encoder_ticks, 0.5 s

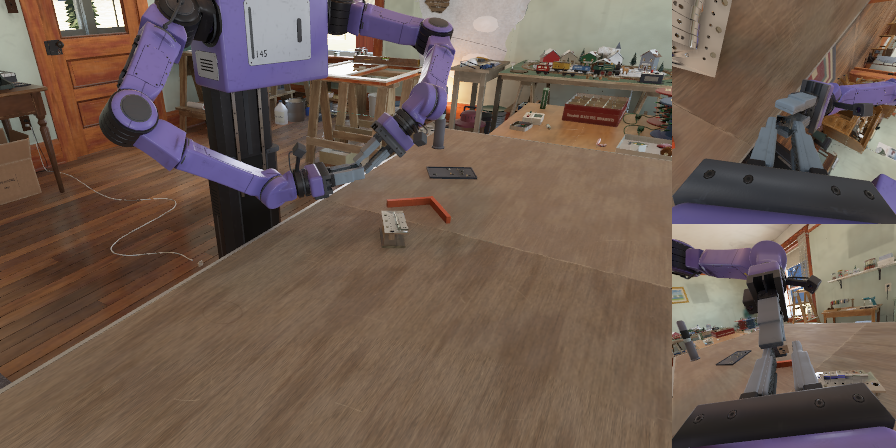R joints 43 47 80 103 -130 47 150, 415 0 141, 50 86 13, 87 -50 0, 24. L joints 77 40 78 96 110 66 -13, 414 21 155, -37 -64 -68, -34 -58 74, 23. Torso joints 816. Base. Camera 1161 -746 524, -66 60 -45, 67 74 0
2532,2578,2957,3219,574,2586,3749,24,2920,2500,2940,3137,3299,2796,1903,23,816,0,0,2048

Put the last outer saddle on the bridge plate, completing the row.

2475,2692,3028,3359,810,2397,3556,24,2979,2498,2913,3135,3246,2830,1919,0,816,0,0,2048
